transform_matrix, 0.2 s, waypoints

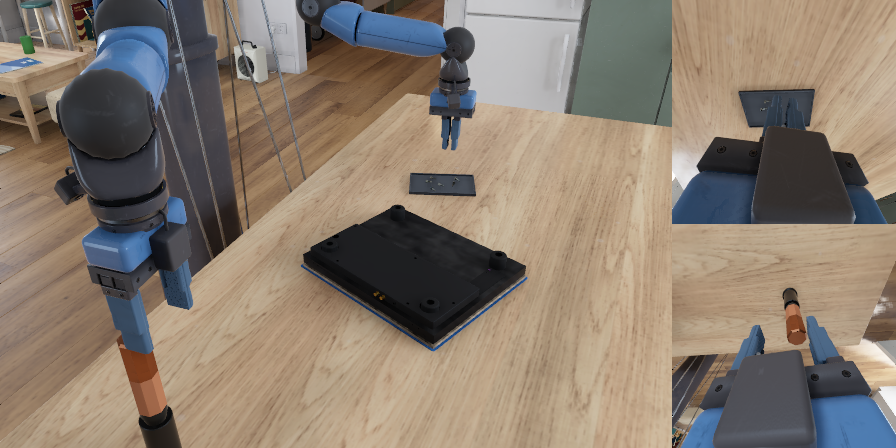R 491 -587 243, 0 0 -100, 25 -97 0, 62. L 404 307 81, 1 0 -100, 97 26 0, 9. Base. Camera 923 -855 638, -51 69 -52, 82 58 -4
right matrix: 0.969 0.248 -0.001 0.491 0.248 -0.969 -0.002 -0.587 -0.001 0.001 -1.000 0.243; gripper: 0.062
left matrix: -0.257 0.966 0.005 0.404 0.966 0.257 -0.003 0.307 -0.005 0.004 -1.000 0.081; gripper: 0.009
base: 0.000 0.000 0.000

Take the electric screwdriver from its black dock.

right matrix: 0.966 0.257 -0.001 0.488 0.257 -0.966 -0.001 -0.602 -0.001 0.000 -1.000 0.249
left matrix: -0.257 0.966 0.005 0.404 0.966 0.257 -0.003 0.307 -0.004 0.004 -1.000 0.081; gripper: 0.010
